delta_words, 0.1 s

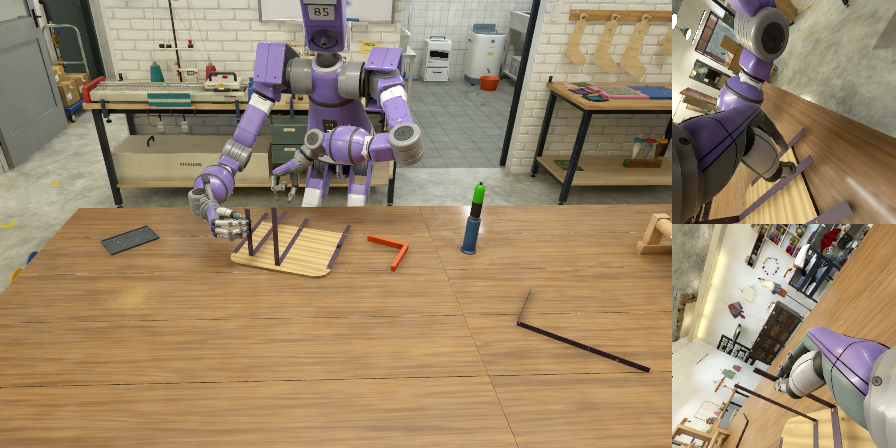R -240 646 1107, 97 -5 -26, -25 8 -96, 0, tips 16 38 124, 21 51 125, 5 53 124, -13 53 122. L -162 703 1371, -9 94 -33, 97 0 -25, 10, tips 15 -28 124, 15 -65 126, 7 -43 74, -10 -41 66. Base. Camera 1547, 1 50 86, 100 -2 0

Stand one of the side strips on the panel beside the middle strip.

R right 1 down 9 tipaway 2 ccw 1 tipright 1t502506498i501498499m500499499r500498499 L close 1t500500500i500500500m500500500r500500500
